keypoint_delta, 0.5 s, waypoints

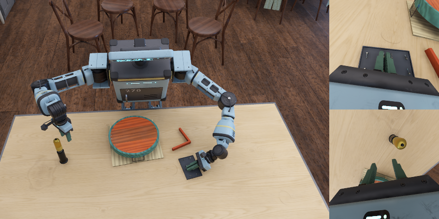R -492 1248 1008, 0 100 1, -77 -1 64, 44. L 179 1477 973, -81 57 -15, -19 0 98, 6. Base. Camera 1495, 2 71 70, 100 -3 0

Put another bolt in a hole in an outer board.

R500500500 L494456501504504493501502504 B500500500
